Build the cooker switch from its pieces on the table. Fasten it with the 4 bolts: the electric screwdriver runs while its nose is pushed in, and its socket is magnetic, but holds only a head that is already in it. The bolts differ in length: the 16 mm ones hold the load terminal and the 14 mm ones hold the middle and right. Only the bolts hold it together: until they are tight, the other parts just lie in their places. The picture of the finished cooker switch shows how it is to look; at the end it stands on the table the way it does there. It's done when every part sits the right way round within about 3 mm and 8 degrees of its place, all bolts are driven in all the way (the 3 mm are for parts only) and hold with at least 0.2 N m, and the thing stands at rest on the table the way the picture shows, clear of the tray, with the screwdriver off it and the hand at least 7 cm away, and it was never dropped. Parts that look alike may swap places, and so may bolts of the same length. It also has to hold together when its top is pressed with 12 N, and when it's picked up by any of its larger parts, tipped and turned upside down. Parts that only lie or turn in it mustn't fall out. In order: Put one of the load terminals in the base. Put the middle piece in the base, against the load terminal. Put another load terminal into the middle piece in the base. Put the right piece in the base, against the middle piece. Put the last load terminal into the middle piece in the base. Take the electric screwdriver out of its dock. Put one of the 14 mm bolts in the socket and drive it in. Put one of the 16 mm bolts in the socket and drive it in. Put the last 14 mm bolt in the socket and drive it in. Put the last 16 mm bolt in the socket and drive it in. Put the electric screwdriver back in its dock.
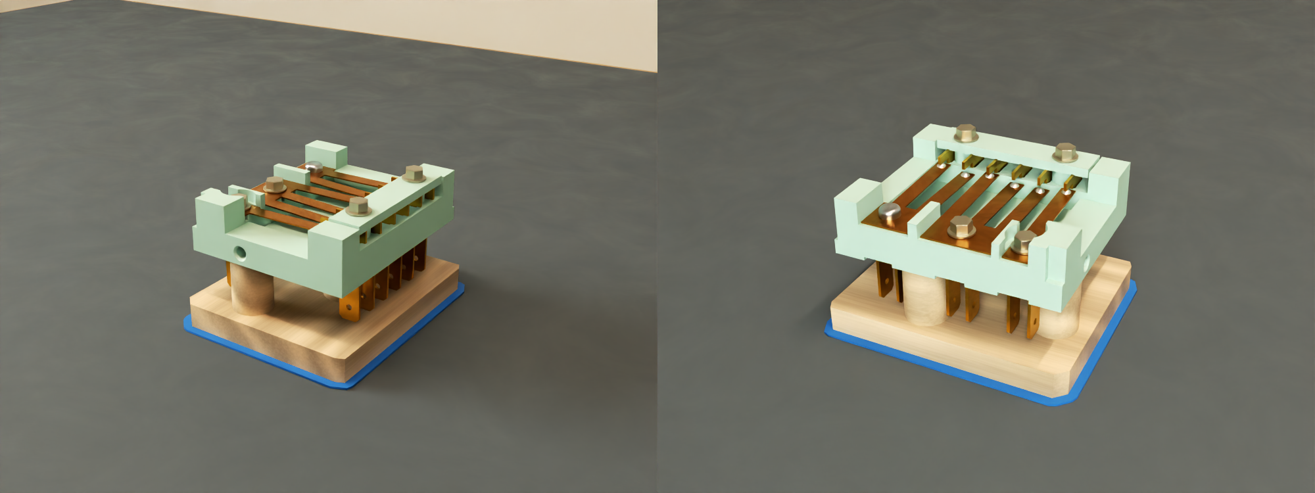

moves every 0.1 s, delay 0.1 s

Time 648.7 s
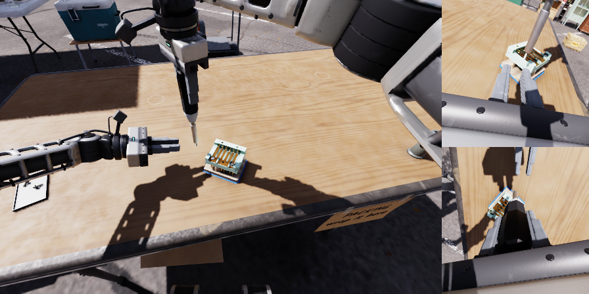C549 R485561342500600499444501583034e547516307 L470601342592526530533491406017e386554270 E500549

R546497505 L485502508490470505500
R546500505 L485502509491469504500
R541503504 L484503508492468503500
R530506503 L483503508493468502500e501513493
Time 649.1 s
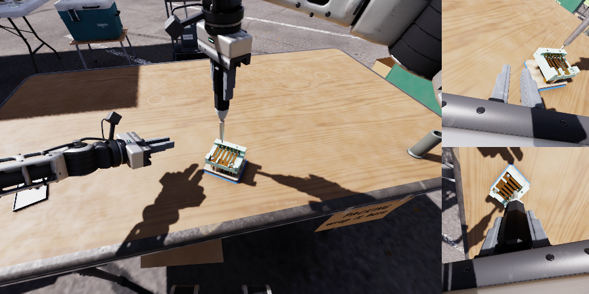C549 R504560344500600499444501583034e565516307 L463602345569539561571482432017e381550264 E500549

R518507502 L482502508494468501500
R508507501 L483502508496467501500
R502504500 L482500507498467499500
R500502500 L480501504497469496500
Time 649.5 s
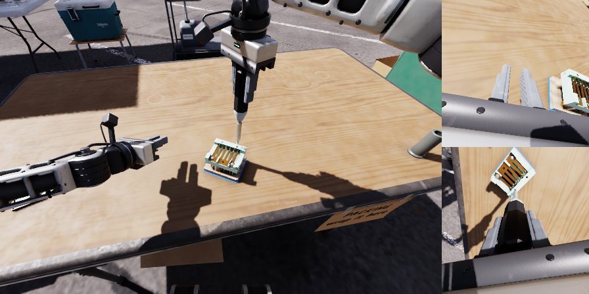C549 R513563345500600499444501583034e573518306 L456602348533546582594479474017e382556262 E500549

L476501501495472492500
L472502499493476487500
L469502496491479482500
L466503493490481479500
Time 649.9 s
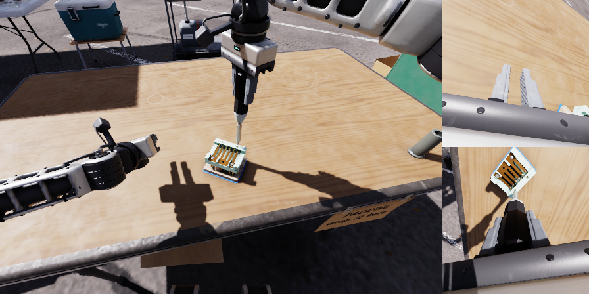C549 R513564345500600499444501583034e573519306 L446603349504551586593467515017e385561263 E500549

L465503491489482477500
L465504490488481477500
L465504490488480477500
L464504490488479478500
